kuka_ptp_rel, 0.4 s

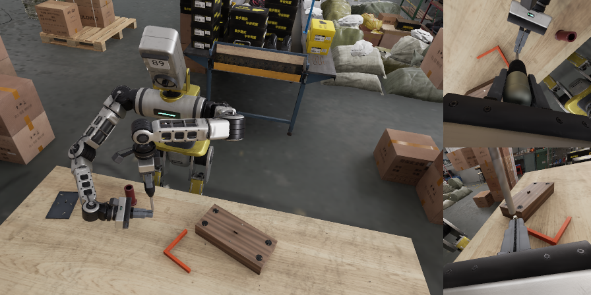R joints 57 22 -68 66 -42 70 -91, 454 42 149, -33 92 -21, 94 34 0, 2. L joints 118 19 -98 83 -64 95 -1, 449 54 337, 0 0 -100, -90 -44 1, 36. Torso joints 385. Base. Camera 1074 384 1077, -75 -11 -65, -20 98 7

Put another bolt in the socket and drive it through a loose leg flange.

R: GRIP(0.0)
L: PTP_REL {A1 -1.40, A2 -0.09, A3 0.56, A4 0.07, A5 -1.21, A6 -0.17, A7 -6.32}
L: GRIP(25.6)
